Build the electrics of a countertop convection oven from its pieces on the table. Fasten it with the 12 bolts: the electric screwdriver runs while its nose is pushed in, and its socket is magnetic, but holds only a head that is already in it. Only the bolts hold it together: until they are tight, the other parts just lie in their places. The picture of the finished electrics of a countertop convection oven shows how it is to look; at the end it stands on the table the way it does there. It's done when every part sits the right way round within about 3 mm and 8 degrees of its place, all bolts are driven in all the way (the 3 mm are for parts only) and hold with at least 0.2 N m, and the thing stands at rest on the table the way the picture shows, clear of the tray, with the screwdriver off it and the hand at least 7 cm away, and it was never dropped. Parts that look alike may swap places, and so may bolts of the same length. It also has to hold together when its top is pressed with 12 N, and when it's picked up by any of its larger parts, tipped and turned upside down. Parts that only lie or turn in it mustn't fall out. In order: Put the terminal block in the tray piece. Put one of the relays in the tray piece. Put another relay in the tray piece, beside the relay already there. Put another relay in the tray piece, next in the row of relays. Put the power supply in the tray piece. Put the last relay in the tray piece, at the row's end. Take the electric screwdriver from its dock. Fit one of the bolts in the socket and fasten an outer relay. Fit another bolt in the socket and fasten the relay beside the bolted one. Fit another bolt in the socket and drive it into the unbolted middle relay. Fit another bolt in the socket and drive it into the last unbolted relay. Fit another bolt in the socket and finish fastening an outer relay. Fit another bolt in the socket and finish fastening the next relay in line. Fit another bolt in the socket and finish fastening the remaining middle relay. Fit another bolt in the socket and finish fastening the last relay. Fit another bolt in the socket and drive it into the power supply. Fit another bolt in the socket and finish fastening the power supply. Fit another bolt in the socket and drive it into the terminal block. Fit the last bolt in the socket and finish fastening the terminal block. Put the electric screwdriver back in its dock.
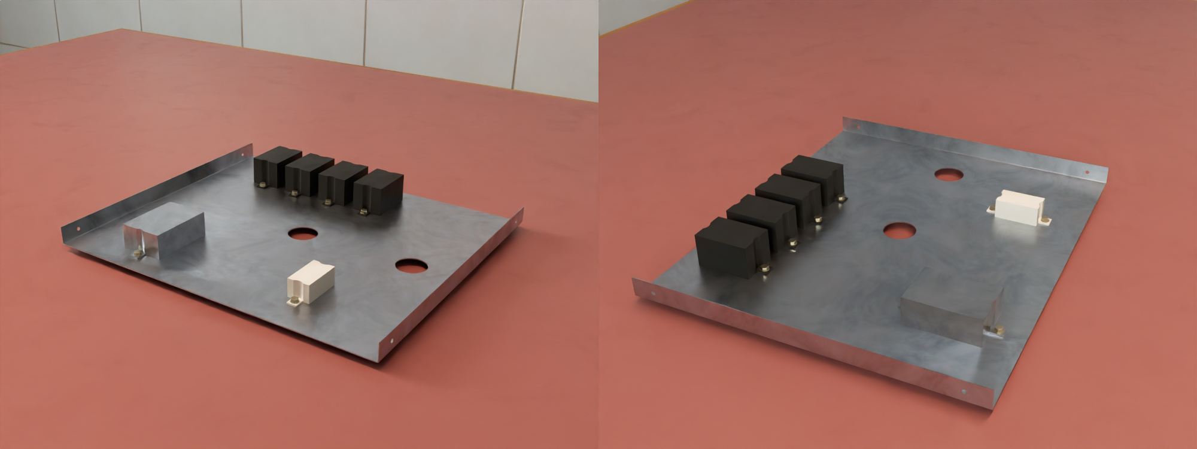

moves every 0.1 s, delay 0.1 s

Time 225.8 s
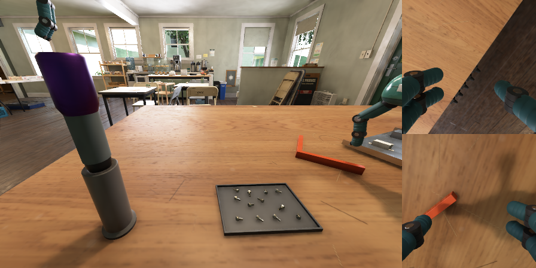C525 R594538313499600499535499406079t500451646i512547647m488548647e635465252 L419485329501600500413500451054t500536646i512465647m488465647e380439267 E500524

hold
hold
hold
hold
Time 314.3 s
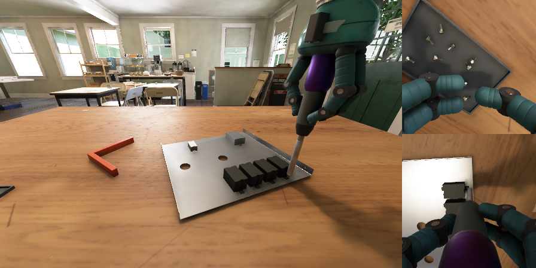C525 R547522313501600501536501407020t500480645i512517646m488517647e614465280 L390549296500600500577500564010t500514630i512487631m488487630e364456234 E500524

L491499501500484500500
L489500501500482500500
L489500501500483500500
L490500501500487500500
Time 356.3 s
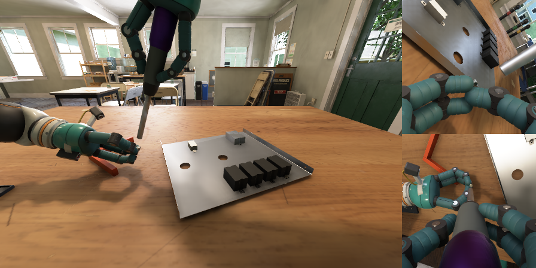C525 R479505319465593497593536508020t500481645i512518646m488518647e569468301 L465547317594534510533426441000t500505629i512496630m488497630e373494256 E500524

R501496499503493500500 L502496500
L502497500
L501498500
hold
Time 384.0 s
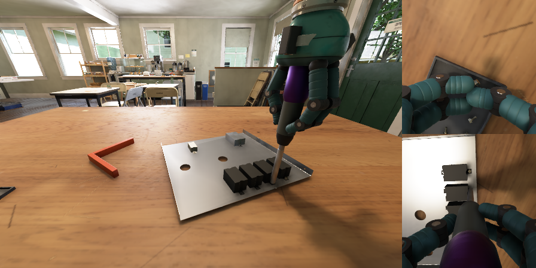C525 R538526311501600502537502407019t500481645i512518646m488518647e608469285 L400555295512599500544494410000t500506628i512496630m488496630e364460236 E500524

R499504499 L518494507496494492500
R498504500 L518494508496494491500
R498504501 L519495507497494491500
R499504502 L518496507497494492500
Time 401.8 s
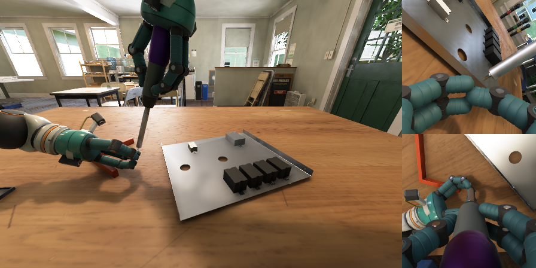C525 R477511320465594498588532465019t500481645i512518646m488518646e568473301 L464551317594534510533426441000t500506629i512496630m488496630e374500254 E500524

hold
hold
hold
Rt500531484
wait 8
R503499499499501500500 L498499499499499501500t500497498i500503499m500503499
R507499498499503499500 L494498498497498503500t500491493i500508495m500508495
R515500495499507497500 L486498496493496506500t500492494i500507496m500507496
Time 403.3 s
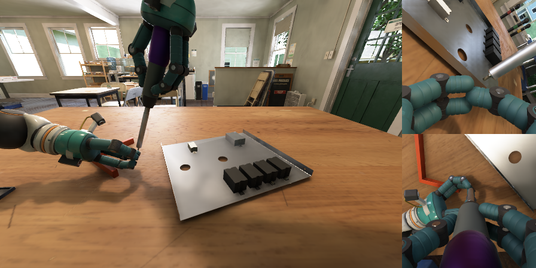C525 R477511320465594498588532464019t500481645i512518646m488518646e568473301 L464551317593534510534426442000t500505629i512496630m488496630e374499253 E500524

R525500492497512494500 L475497493488493510500t500498497i500501498m500501498
R534500490496516492500 L464499488483490515500t500506501i500492501m500492501
R541499488496519491500 L457497485479488518500t500509502i500489502m500490502
R545499487496521490500 L453497484478486520500
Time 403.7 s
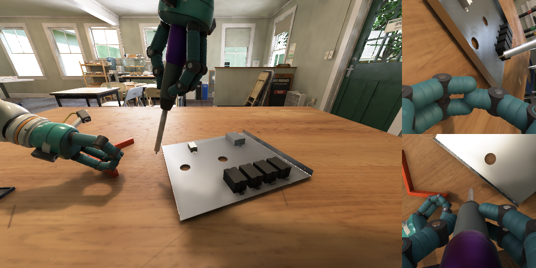C525 R488512317472596500582524449019t500481645i512518646m488518646e575471299 L454550314586550512550424459000t500505627i512497629m488496629e369487251 E500524

R546500487496521490500 L450497486479484521500t500506502i500494501m500494501
R546501486496522490500 L449497488480482521500t500503501
R547501486497522490500e530488488 L451499489482481521500
R546501488498521491500 L453500489484480521500
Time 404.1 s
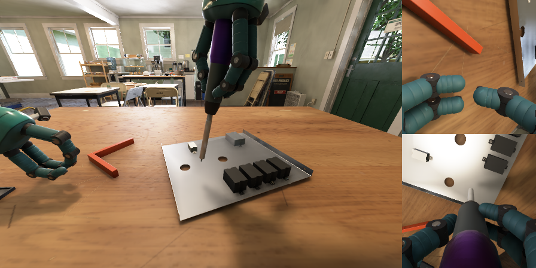C525 R508512312486599502564510424019t500481645i512518646m488518646e588468296 L432550308564576510576436497008t500513630i512488631m488488631e366468244 E500524

R540503489499519492500 L453498489485479521500
R530507491499515493500 L453497489487477521500
R520513494499509495500 L453499488489476522500
R512517497499505497500 L455500488491476522500
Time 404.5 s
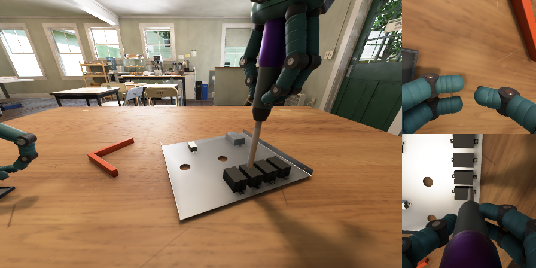C525 R526514307498600502541503409019t500481645i512518646m488518646e599465291 L411549302535593506587465535010t500514630i512487631m488487631e365459238 E500524

R505517499 L460500489493478520500
R501514500 L468500490495483516500
R500510500m500474489 L479500493497489510500
R500505499 L488500496498493506500
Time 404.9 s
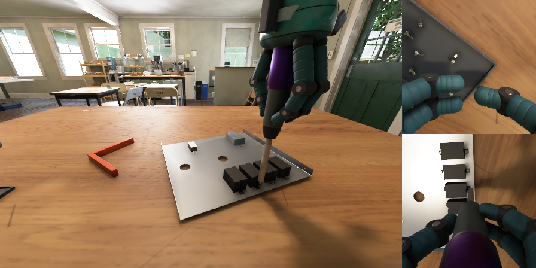C525 R529521306501600502536501407019t500481645i512518646m488518646e601468290 L393549297506600502577494564010t500514630i512487631m488487631e365456235 E500524

L495500499
R500500500 L499500500
hold
hold
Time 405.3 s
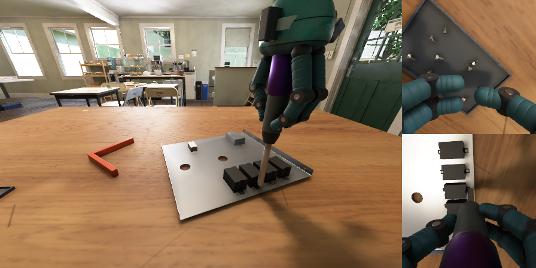C525 R529523306501600502537501407019t500481645i512518646m488518647e601469290 L390549296500600500573499569010t500514630i512487631m488487631e365456234 E500524

hold
hold
hold
hold
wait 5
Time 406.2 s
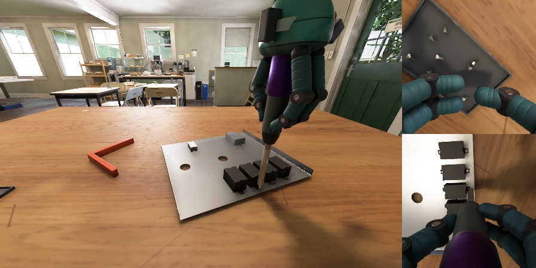C525 R529523306501600502537501407019t500481645i512518646m488518647e601469290 L390549296501600500573499569010t500514630i512487631m488487631e365456234 E500524

hold
hold
hold
hold
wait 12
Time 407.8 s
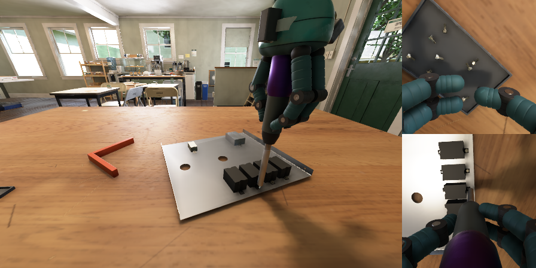C525 R529523306501600502537501407019t500481645i512518646m488518647e601469290 L390549296501600500573499569010t500514630i512487631m488487631e365456234 E500524

hold
hold
hold
hold
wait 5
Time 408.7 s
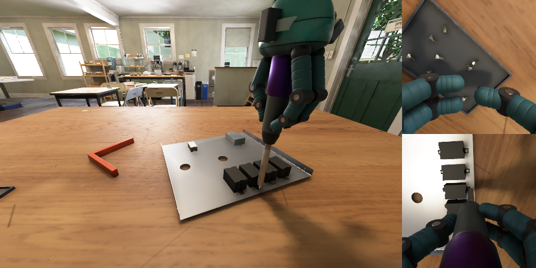C525 R529523306501600502537501407019t500481645i512518646m488518647e601469290 L390549296501600500573499569010t500514630i512487631m488487631e365456234 E500524

hold
hold
hold
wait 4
L500500500500497500500
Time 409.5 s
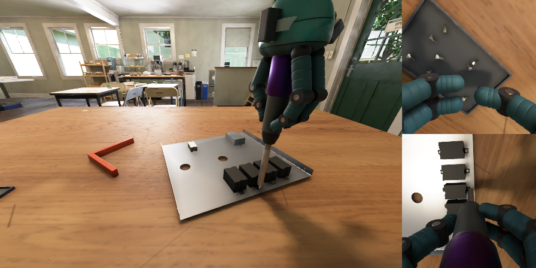C525 R529523306501600502537501407019t500481645i512518646m488518647e601469290 L390549296501600500573499569010t500514630i512487631m488487631e365456234 E500524

L500500500500493500500
L498500499500485501500
L497500499500477501500
L495499499501470500500
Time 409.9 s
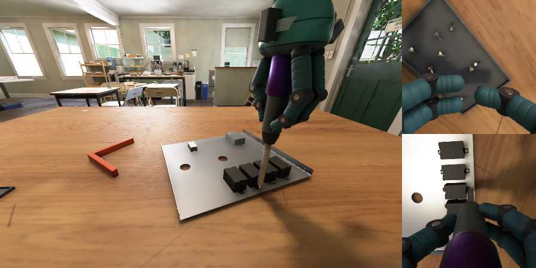C525 R529523306501600502537501407019t500481645i512518646m488518647e601469290 L389550296500600500560500580010t500514630i512487631m488487631e365456234 E500524

Rm500473488 L494499499501465500500
L493499499501463500500
L493500499501462501500
L493501499501463501500
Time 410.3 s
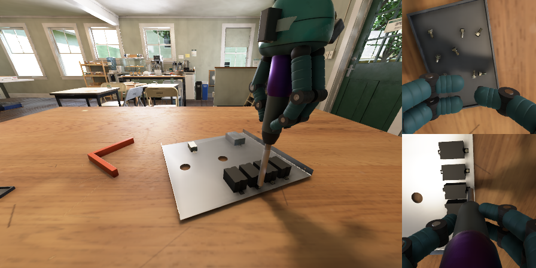C525 R529523306501600502537501407019t500481645i512518646m488518646e601469290 L387549295499600501512499599010t500514630i512487631m488487631e364455233 E500524

L494501499502463500500
L494500499502462500500
L494499499502462500500
L494499499502466500500
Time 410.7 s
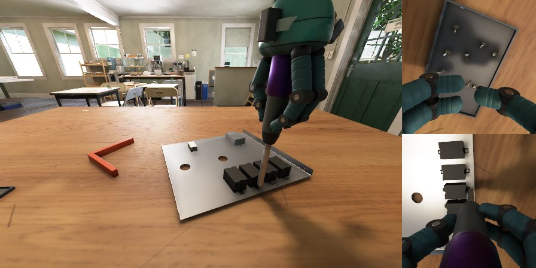C525 R529523306501600502537501407019t500481645i512518646m488518646e601469290 L384549295497600502457497590010t500514630i512487631m488487631e364455232 E500524

L495499499501471500500
L497500499501479500500
L498501500501487500500
L499500500500494500500
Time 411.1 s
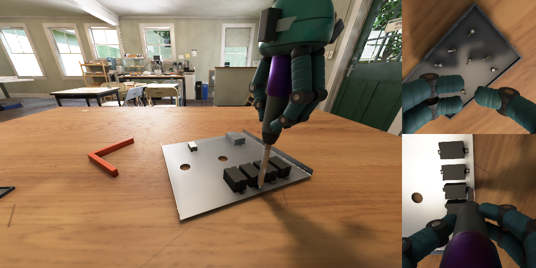C525 R529523306501600502537501407019t500481645i512518646m488518646e601469290 L382549295496600503426495567010t500514630i512487631m488487631e364454231 E500524

hold
hold
hold
hold
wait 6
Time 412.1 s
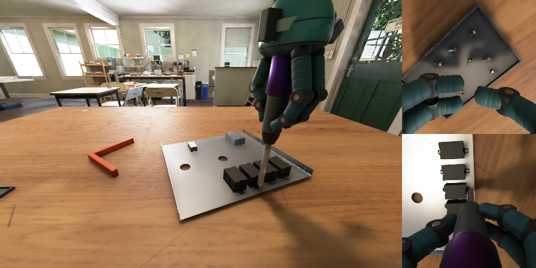C525 R529523306501600502537501407019t500481645i512518646m488518646e601469290 L382549295496600503424495565010t500514630i512487631m488487631e364454231 E500524

hold
hold
hold
hold
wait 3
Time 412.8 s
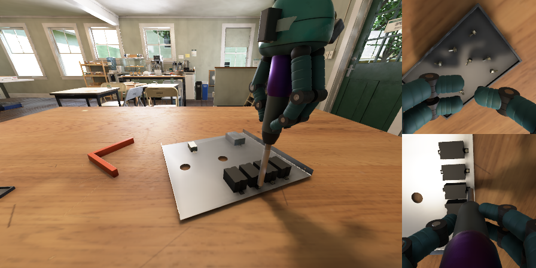C525 R529523306501600502537501407019t500481645i512518646m488518646e601469290 L382549295496600503424495565010t500514630i512487631m488487631e364454231 E500524

hold
hold
hold
hold
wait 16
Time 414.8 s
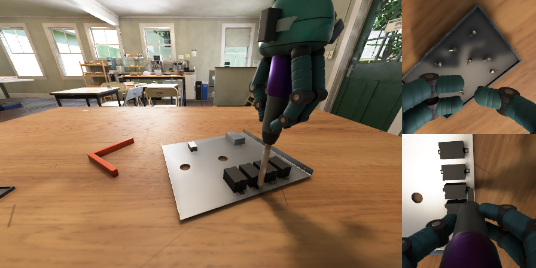C525 R529523306501600502537501407019t500481645i512518646m488518646e601469290 L382549295496600503424495565010t500514630i512487631m488487631e364454231 E500524

hold
hold
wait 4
Lt500497500i500502500m500502500
L500501499500505500500t500497499i500501499m500502499
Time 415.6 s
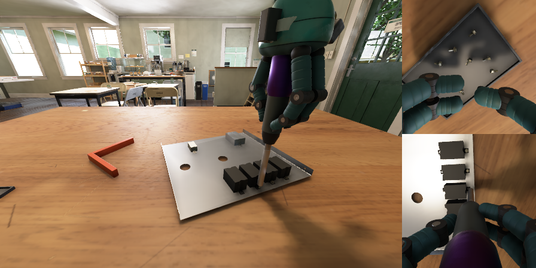C525 R529523306501600502537501407019t500481645i512518646m488518646e601469290 L382549295496600503424495565010t500514630i512487631m488487631e364454231 E500524

L500501498499511500500t500494497i500504498m500504498
L501501496498520500500t500492495i500506497m500506497
L501502495497529501500m500506497
L501502495496533501500t500503503i500499502m500499502
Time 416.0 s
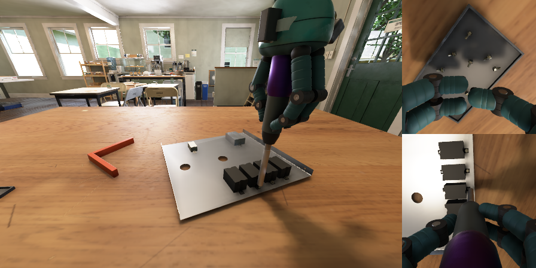C525 R529523306501600502537501407019t500481645i512518646m488518646e601469290 L382550293497600502441497581000t500506626i512492628m488492629e364454231 E500524

L502502495496535501500t500506504
L502502495496535500500
L502503495496534500500
L501503495496534500500
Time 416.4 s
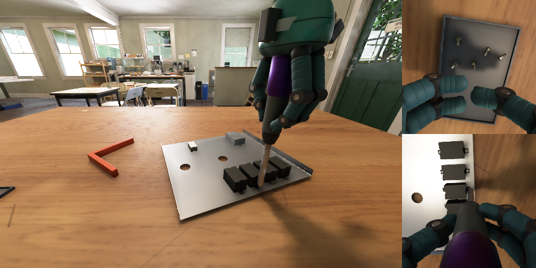C525 R529523306501600502537501407019t500481645i512518646m488518646e601469290 L383551291496600498489502599003t500511629i512490631m488490631e364455231 E500524

L501503495496534500500
L502503495496535499500
L502503495496535499500
L501502494496535499500
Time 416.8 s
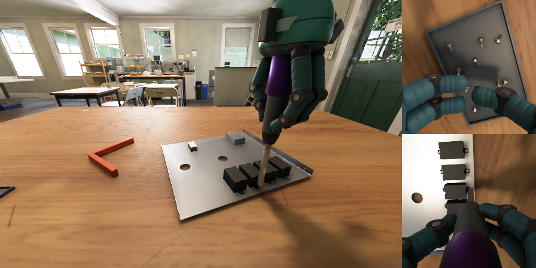C525 R529523306501600502537501407019t500481645i512518646m488518647e601469290 L383552289495600494540507591004t500511629i512490631m488490631e364455232 E500524

L501501494495534498500
L501501494495534498500
L501502494496535498500
L500503494495535498500
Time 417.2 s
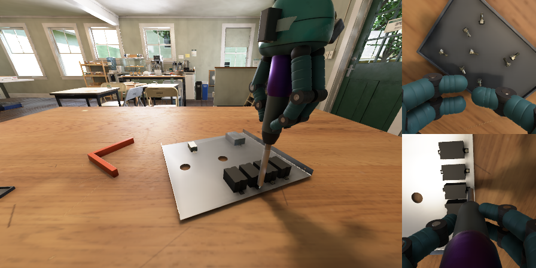C525 R529523306501600502537501407019t500481645i512518646m488518646e601469290 L384553286493599491580511559004t500511629i512490631m488490631e364456232 E500524

L500502495495534497500
L501502495495534496500
L501502495495534497500
L501503495495534497500
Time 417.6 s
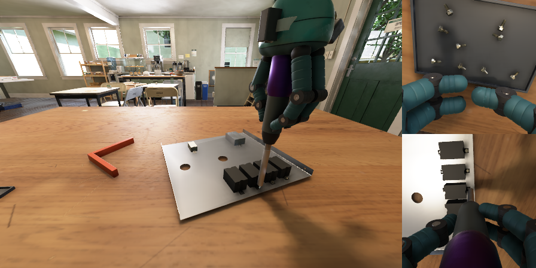C525 R529523306501600502537501407019t500481645i512518646m488518646e601469290 L384554284493599487599509510004t500511629i512490631m488490631e364457232 E500524

L502503495495534496500
L502502495495534495500
L501502495495533495500
L501504495495527496500e501499504
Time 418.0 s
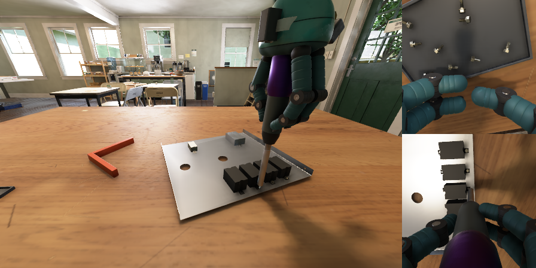C525 R529523306501600502537501407019t500481645i512518646m488518647e601469290 L385555282492598485592501460004t500511629i512490631m488490631e364457233 E500524

L501507496497520497500
L501508499499511499500
L501509498499504500500
L500508499
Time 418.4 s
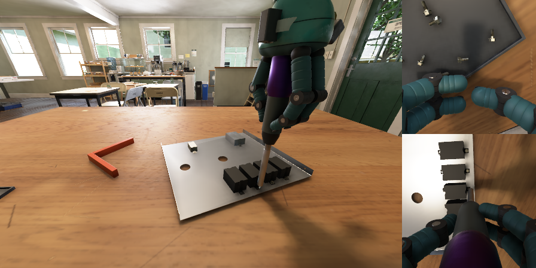C525 R529523306501600502537501407019t500481645i512518646m488518647e601469290 L385558280491598483578496438004t500511629i512490631m488490631e364458234 E500524

L500506500
L501505501
L502503503
L503503504
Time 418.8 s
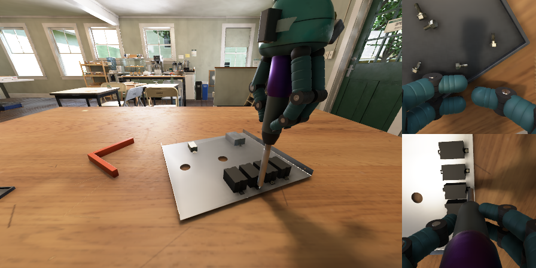C525 R529523306501600502537501407019t500481645i512518646m488518647e601469290 L386560280491598482578496438004t500511629i512490631m488490631e364460236 E500524

L503503504
L503502504
L503501504
L503500504
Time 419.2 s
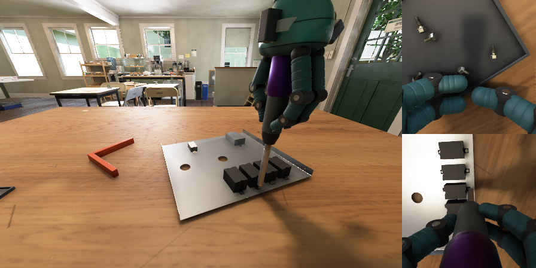C525 R529523306501600502537501407019t500481645i512518646m488518647e601469290 L387561282491598483578496438004t500511629i512490631m488490631e364461238 E500524

L502499503
L502499503
L502499504
L503500504
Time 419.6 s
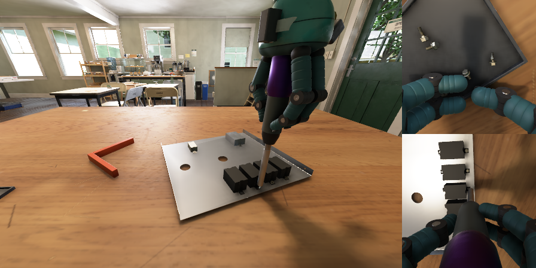C525 R529523306501600502537501407019t500481645i512518646m488518647e601469290 L388561284491598482578496438004t500511629i512490631m488490631e364462239 E500524

L503501503
L502501503
L502500503
L502500503
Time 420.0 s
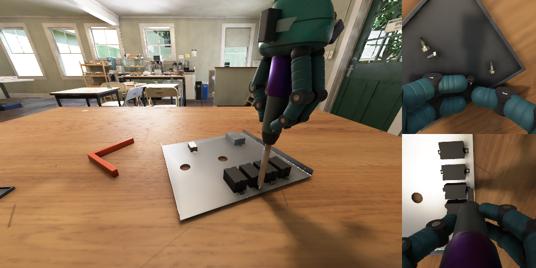C525 R529523306501600502537501407019t500481645i512518646m488518647e601469290 L389562285491598483578496438004t500511629i512490631m488490631e365463240 E500524

L503500503
L503499502
L501496501i500499500
L500491500501500499500
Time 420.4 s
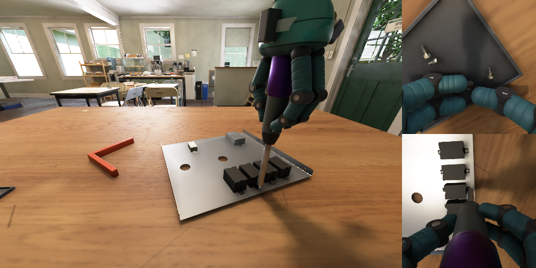C525 R529523306501600502537501407019t500481645i512518646m488518647e601469290 L390561286491598483578496438004t500511629i512490631m488490631e365464241 E500524

L499486501503500498500t500501500i500499500m500499500
L498481503507500496500t500502500i500498500m500498500
L497478505510500494500i500499500
L496480505510500495500t500502500i500498500m500498500
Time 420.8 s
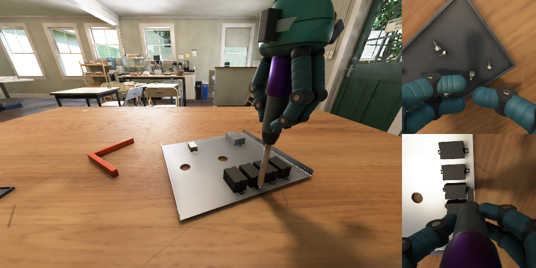C525 R529523306501600502537501407019t500481645i512518646m488518647e601469290 L390554288495599490578498438007t500512629i512489631m488489631e364459237 E500524

L497485503508500496500
L498491502
L499496501501500499500
hold
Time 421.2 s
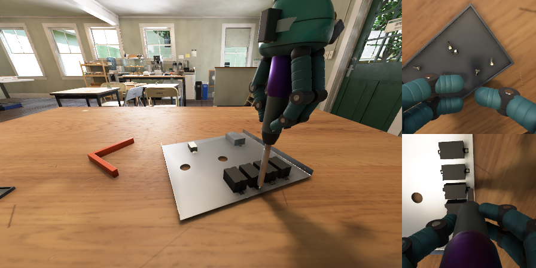C525 R529523306501600502537501407019t500481645i512518646m488518647e601469290 L389549289500600499578500438010t500514630i512487631m488487631e364453229 E500524

hold
hold
hold
hold
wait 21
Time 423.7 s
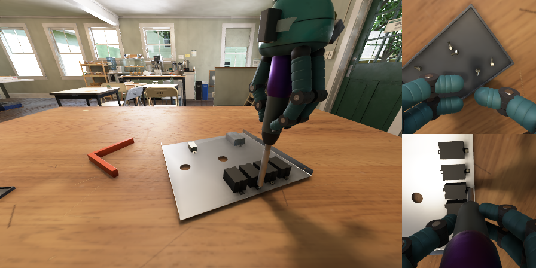C525 R529523306501600502537501407019t500481645i512518646m488518647e601469290 L388549289500600499578500438010t500514630i512487631m488487631e364453229 E500524

hold
hold
hold
hold
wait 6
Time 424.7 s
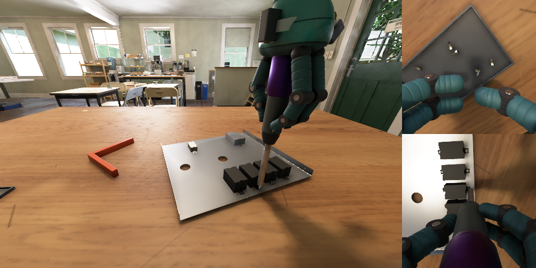C525 R529523306501600502537501407019t500481645i512518646m488518647e601469290 L388549289500600499578500438010t500514630i512487631m488487631e364453229 E500524

hold
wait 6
L500500500500499500500
L500500501500496500500
L501500502500489499500
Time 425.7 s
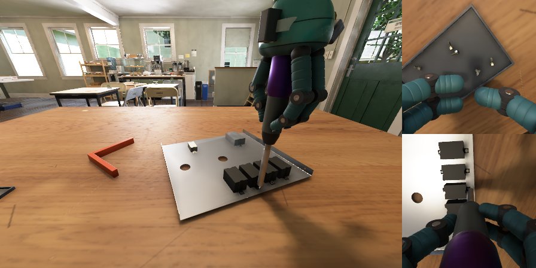C525 R529523306501600502537501407019t500481645i512518646m488518647e601469290 L388549289500600499579500439010t500514630i512487631m488487631e364453229 E500524

L501500503500481499500
L501501504500474500500
L502501504500468500500
L502501505500465500500
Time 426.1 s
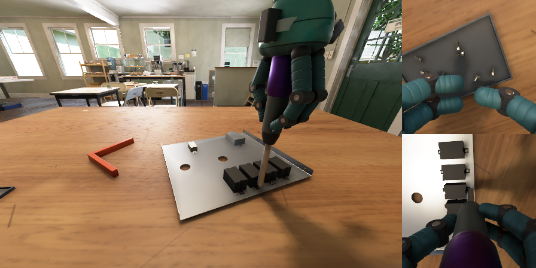C525 R529523306501600502537501407019t500481645i512518646m488518647e601469290 L389549291500600499594499467010t500514630i512487631m488487631e364454230 E500524

L501501506500464500500
L501501506500463500500
L502501506500463500500
L502501505500465501500
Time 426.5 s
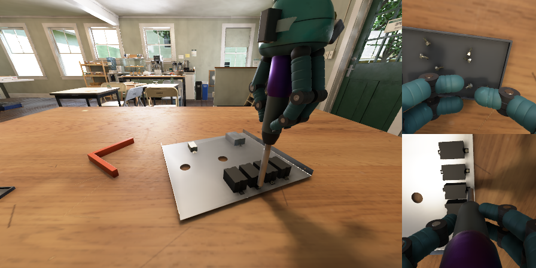C525 R529523306501600502537501407019t500481645i512518646m488518647e601469290 L390549293501600499598499521010t500514630i512487631m488487631e364455232 E500524

L501501505500469501500
L501501504501475500500
L501500503500483500500
L500500501500491500500
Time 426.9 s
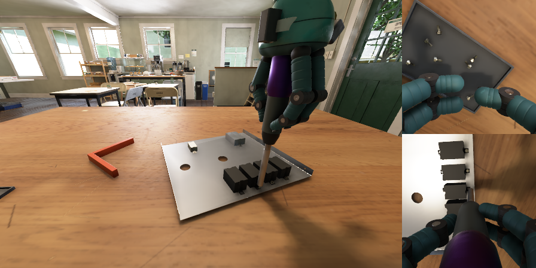C525 R529523306501600502537501407019t500481645i512518646m488518647e601469290 L390550295500600500580500560010t500514630i512487631m488487631e364457234 E500524

hold
hold
L500500500500500500500
hold
hold
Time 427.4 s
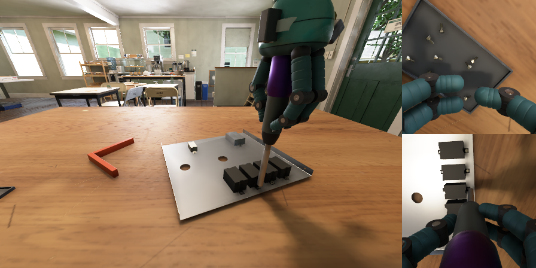C525 R529523306501600502537501407019t500481645i512518646m488518647e601469290 L390550296500600500577500564010t500514630i512487631m488487631e364457234 E500524

hold
hold
hold
hold
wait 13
